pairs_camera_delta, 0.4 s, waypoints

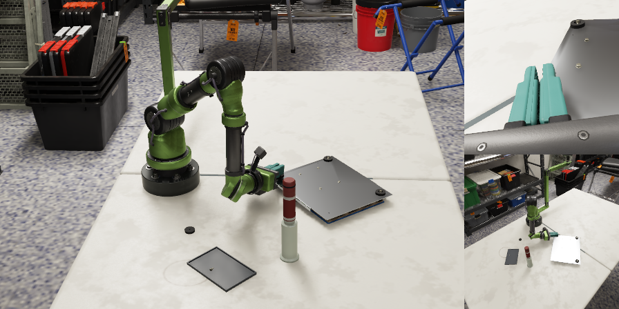R 132 42 1967, 58 -22 78, 81 25 -53, 6. Camera 1019, -4 -88 -47

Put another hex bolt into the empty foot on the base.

position x=+2 y=+1 z=-2 grip=-6
